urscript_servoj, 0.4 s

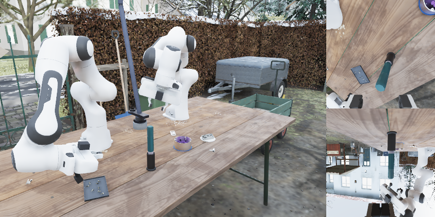R joints -52 28 4 117 49 98 -153, 466 -571 941, 18 96 -23, -98 18 -1, 2. L joints 53 28 1 86 16 64 -3, 441 -236 1064, -17 -21 -96, 74 62 -27, 48. Camera 1232 -954 1387, -69 66 -30, 69 72 0
servoj([-0.9119, 0.4934, 0.0617, 2.0435, 0.8583, 1.7110, -2.6692]) # right
rq_move(250) # right
servoj([0.9229, 0.4834, 0.0232, 1.4940, 0.2863, 1.1102, -0.0460]) # left
rq_move(102) # left

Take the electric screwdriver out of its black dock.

servoj([-0.9122, 0.4944, 0.0617, 2.0421, 0.8577, 1.7123, -2.6692]) # right
rq_move(255) # right
servoj([1.0176, 0.8238, -0.0093, 0.9772, 0.0398, 1.3287, -0.0762]) # left
